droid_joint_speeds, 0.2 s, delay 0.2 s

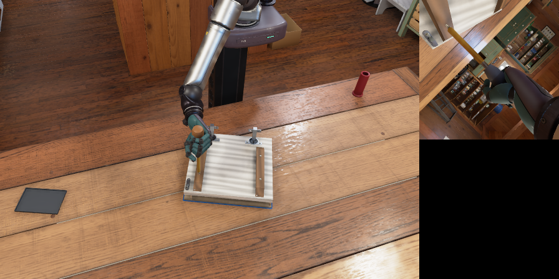R joints 29 62 -18 83 -38 -55 -65, 667 -406 229, 70 -71 -7, 67 69 -27, 0, tips 35 63 103, 20 36 70, 5 35 71, -9 29 71, -21 27 71. Torso joints 746. Base. Camera 1365 -565 1087, -64 21 -74, 30 95 1

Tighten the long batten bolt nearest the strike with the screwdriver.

[0.00, 0.00, 0.00, 0.00, 0.00, 0.00, 0.00, 1.00, 0.000, 0.000, 0.000, 0.003, 0.000, -0.005, 0.000, 0.000, 0.000, 0.000, 0.000, 0.000, 0.000, 0.000, 0.000, 0.000, 0.000, 0.000, 0.00]
